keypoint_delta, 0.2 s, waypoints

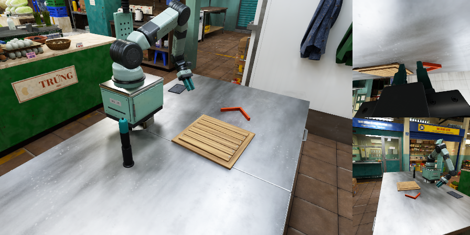R 108 559 1254, 42 73 -54, 71 10 69, 25. Camera 649, 1 53 85, 100 -2 0

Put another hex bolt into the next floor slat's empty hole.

R424529581545466493536467501
